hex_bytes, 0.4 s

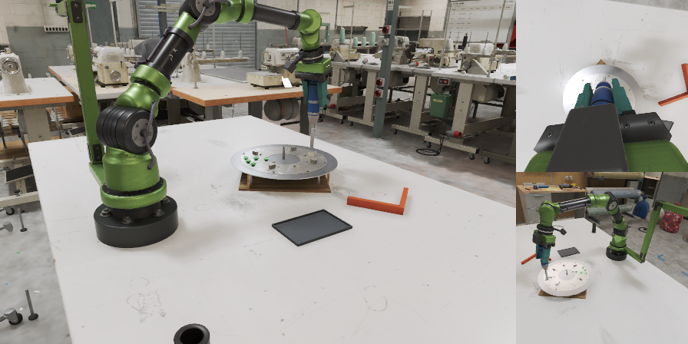R 173 192 1110, 18 96 21, 77 0 -64, 37. Camera 401, 0 35 94, 100 -1 0

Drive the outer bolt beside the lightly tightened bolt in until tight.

71E7EB7C371B9A17C0FEA
